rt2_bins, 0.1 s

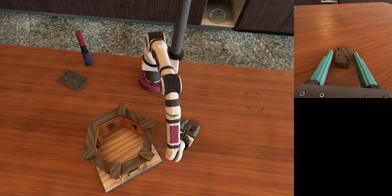R 262 218 15, -78 38 -50, 44 90 0, 52. Camera 707 46 936, -53 -6 -85, -12 99 0

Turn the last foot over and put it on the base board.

0 128 128 128 128 128 128 217
